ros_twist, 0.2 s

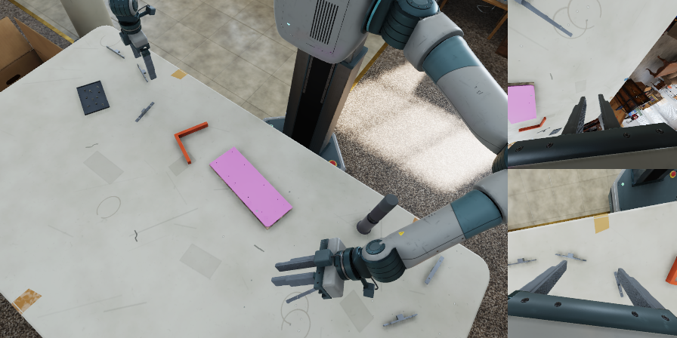R 363 -533 108, 0 0 -100, 32 95 0, 122. L 707 324 201, 45 -61 -65, 89 32 32, 30. Base. Camera 888 349 1056, -39 -26 -88, -60 80 3

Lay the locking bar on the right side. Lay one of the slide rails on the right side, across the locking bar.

right_twist: {linear: {x: -0.039, y: -0.158, z: -0.098}, angular: {x: 0.02, y: -0.03, z: -0.09}}
right_gripper: {position: 0.122}
left_twist: {linear: {x: -0.134, y: 0.102, z: -0.221}, angular: {x: 1.08, y: 0.21, z: -0.86}}
left_gripper: {position: 0.030}
cmd_vel: {linear: {x: 0.000, y: 0.000}, angular: {z: 0.00}}
